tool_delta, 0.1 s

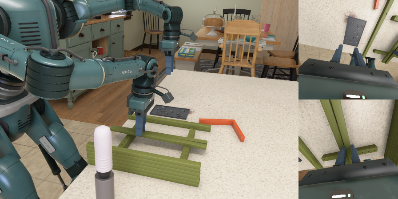R -18 403 763, -5 100 1, -29 0 -96, 17. L 87 281 1044, 0 100 0, -29 0 -96, 34. Base. Camera 452, 1 36 93, 100 -2 0

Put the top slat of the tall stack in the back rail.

R501502500501499499483 L500500500 B500500500
